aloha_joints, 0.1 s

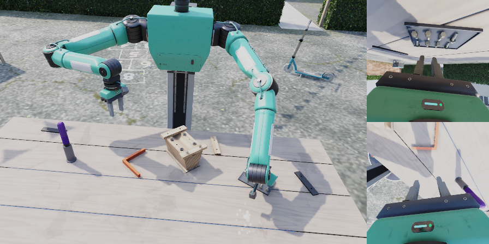R joints 69 57 -72 123 -100 96 3, 479 -253 1012, 0 1 -100, 87 -50 0, 46. L joints 77 22 -129 37 -77 100 155, 613 439 822, -64 40 -66, -59 -80 8, 20. Torso joints 704. Base. Camera 1412 95 1659, -81 -4 -59, -7 100 4
[1.344, 0.387, -2.259, 0.644, -1.342, 1.753, 2.700, 0.19, 1.202, 0.994, -1.256, 2.142, -1.738, 1.669, 0.059, 0.42, 0.704, 0.000, 0.000, 0.000]

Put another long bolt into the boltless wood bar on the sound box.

[1.308, 0.363, -2.262, 0.570, -1.338, 1.753, 2.757, 0.18, 1.202, 0.994, -1.256, 2.142, -1.738, 1.669, 0.058, 0.42, 0.704, 0.000, 0.000, 0.000]
